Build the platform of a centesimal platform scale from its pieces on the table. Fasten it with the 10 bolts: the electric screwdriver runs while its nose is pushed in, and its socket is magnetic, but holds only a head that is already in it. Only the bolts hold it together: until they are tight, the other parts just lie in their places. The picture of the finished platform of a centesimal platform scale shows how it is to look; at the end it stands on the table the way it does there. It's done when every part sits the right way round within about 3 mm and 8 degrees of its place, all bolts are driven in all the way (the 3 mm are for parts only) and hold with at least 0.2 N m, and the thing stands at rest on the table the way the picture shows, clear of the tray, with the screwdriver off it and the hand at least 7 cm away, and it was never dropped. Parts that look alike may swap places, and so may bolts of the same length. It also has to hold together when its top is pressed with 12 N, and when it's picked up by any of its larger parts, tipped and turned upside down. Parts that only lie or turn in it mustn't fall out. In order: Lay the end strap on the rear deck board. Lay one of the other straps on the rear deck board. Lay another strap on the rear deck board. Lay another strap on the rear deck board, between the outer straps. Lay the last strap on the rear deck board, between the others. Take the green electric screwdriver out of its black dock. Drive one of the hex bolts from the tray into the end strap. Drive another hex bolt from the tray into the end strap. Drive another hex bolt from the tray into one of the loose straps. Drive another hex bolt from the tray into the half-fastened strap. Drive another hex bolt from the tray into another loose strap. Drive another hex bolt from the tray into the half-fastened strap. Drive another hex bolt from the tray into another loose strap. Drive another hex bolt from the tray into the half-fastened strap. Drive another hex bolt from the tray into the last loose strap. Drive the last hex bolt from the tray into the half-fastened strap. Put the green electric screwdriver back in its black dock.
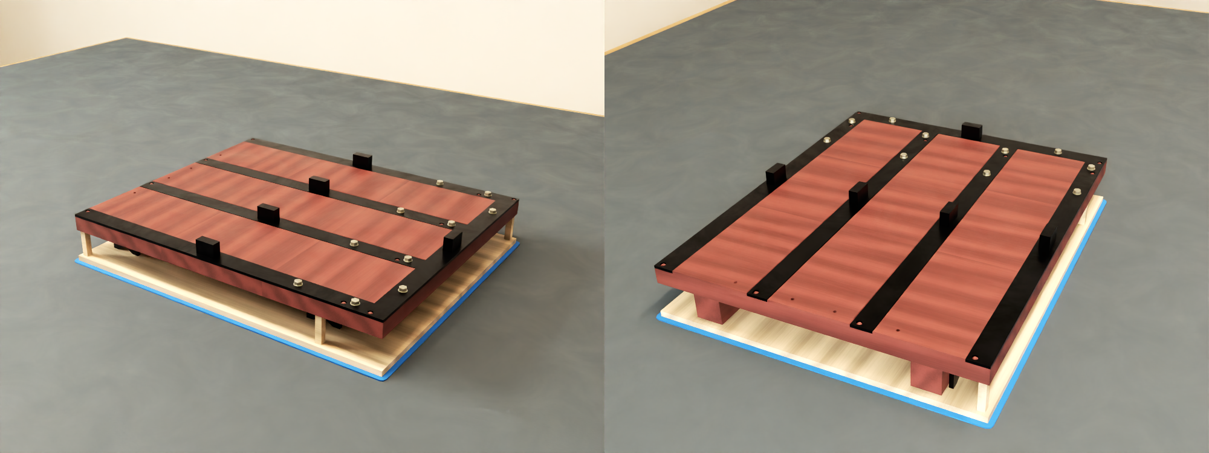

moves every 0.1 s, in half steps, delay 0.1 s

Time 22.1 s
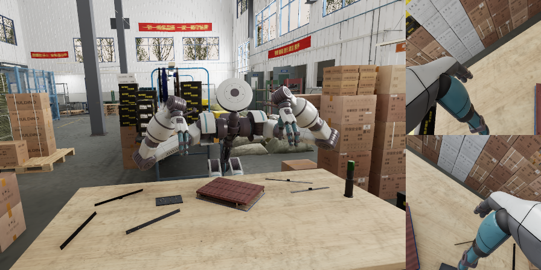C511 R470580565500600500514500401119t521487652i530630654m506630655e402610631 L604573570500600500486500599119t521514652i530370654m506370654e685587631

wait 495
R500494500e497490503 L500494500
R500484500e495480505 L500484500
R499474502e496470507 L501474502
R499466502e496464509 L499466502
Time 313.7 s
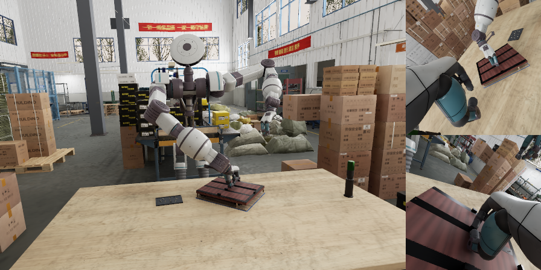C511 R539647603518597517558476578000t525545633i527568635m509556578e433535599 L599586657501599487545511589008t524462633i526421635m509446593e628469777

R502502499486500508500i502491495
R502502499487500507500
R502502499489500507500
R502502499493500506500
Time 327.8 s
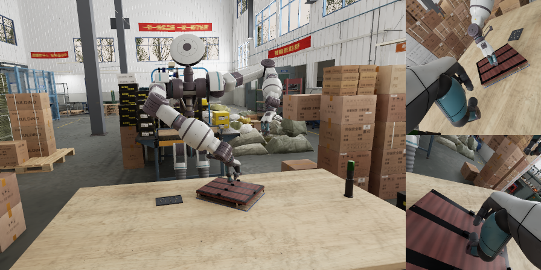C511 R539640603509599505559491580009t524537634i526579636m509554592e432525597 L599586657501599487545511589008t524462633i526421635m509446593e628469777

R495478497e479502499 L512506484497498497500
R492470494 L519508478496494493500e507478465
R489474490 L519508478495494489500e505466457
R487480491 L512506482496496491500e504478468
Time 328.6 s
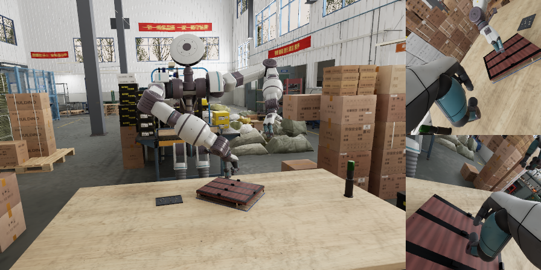C511 R535631600510599505559491580009t524537634i526579636m509554592e426521596 L605588650512598482540512591008t524462633i526421635m509446593e630470772

R475482484501498502500 L524510475494492485500
R462480473 L532514463491490482500e511576512
R452480467 L534516458490488478500e515566496
R448480466499500502500 L538518457490486476500e517556479
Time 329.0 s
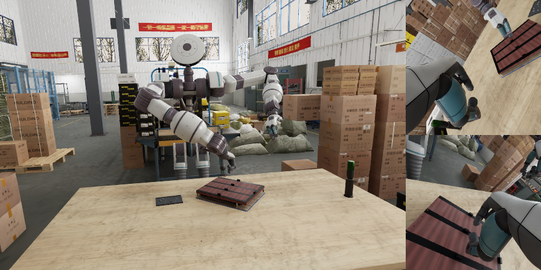C511 R529627596509600504559491580009t524537634i526579636m509554592e422518595 L611591644524595478536512592008t524462633i526421635m509446593e632484776

R435480457499498502500 L547522442488484468500e526556456
R420482447 L558528429488480462500
R407488437501498504500 L566532419489478457500
R404492434499496504500 L567534416489478457500
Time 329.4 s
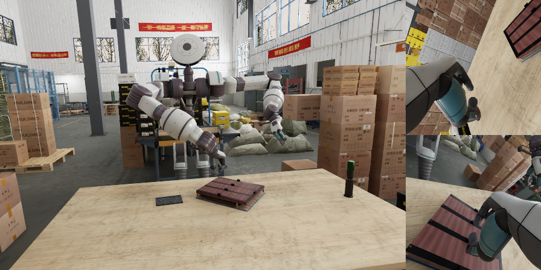C511 R514623586508600504558492581009t524537634i526579636m509554592e411514595 L623595632548584476527513596008t524462633i526421635m509446593e637496767

R406494432 L568534418491478457500
R406494432499498504500 L569536424492478454500
R402500435499498504500 L570536428494478454500
R401504437499498504500 L573536429497480455500
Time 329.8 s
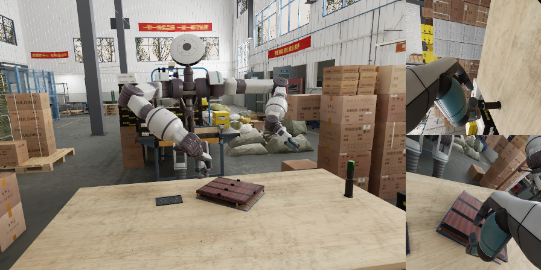C511 R494622572506600503557494582009t524537634i526579636m509554592e399513596 L639602615574564480515512598008t524462633i526421635m509446593e643507744

R403506438499498504500 L573538425499480457500
R407506437497498505500 L575542423499478455500
R409512435497496505500 L575544424501478456500e480562369
R409518435 L576544428503478456500
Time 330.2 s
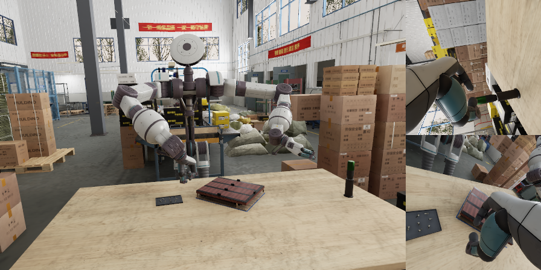C511 R473623559504600502555496583009t524537634i526579636m509554592e391514598 L656608599592538492504512599008t524462633i526421635m509446593e642519719

R409522437499498504500 L579544430505478457500
R412524438497498505500 L578548436508478459500
R425532449497498505500 L572544450507482465500
R440538462499498504500 L562540469507486473500e458548426
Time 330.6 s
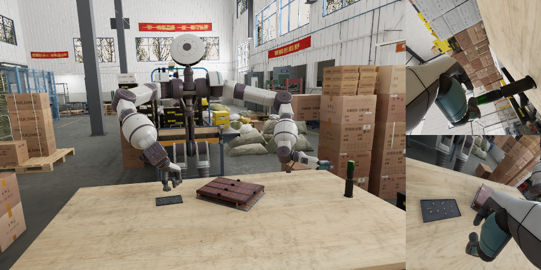C511 R454628545502600501554498584009t524537634i526579636m509554592e388519599 L673615585599509508491509599008t524462633i526421635m509446593e635533694

R465534476 L548528485
R485526489 L534518497501498496500
R498516499 L518512506
hold
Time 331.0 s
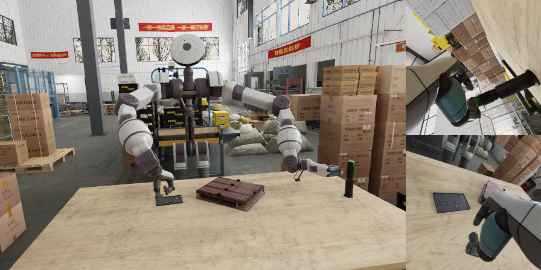C511 R447634541501600502553498585009t524537634i526579636m509554592e391525599 L681620582599500513487508599008t524462633i526421635m509446593e629540683

hold
hold
hold
hold
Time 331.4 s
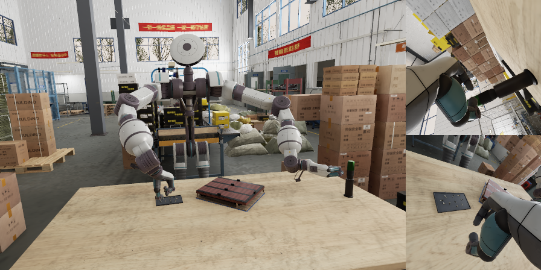C511 R447635541500600501553499585009t524537634i526579636m509554592e392525599 L682620582599500512488508599008t524462633i526421635m509446593e629540684

Lt500504506i499493508m499500506
Lt500517517i499477518m498493528
Lt500537520i501459518m497463553
Lt499541513i501460509m498435552
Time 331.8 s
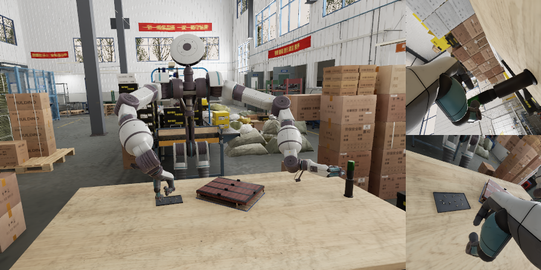C511 R447635541500600501553499585009t524537634i526579636m509554592e392525599 L682620583599500513488508599027t524472645i525406650m507444611e629540684

Lt499533503i502474500m501439532
Lt498518498i504489498m499459510
Lm500480500
Lm499490500
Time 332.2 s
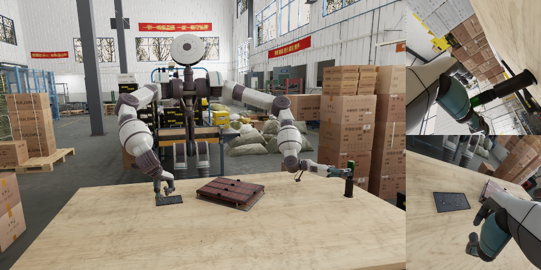C511 R447635541500600501553499585009t524537634i526579636m509554592e392525599 L682620582599500513488508599114t523510653i528372654m507380655e629540684

hold
hold
Lt500501500
hold
hold
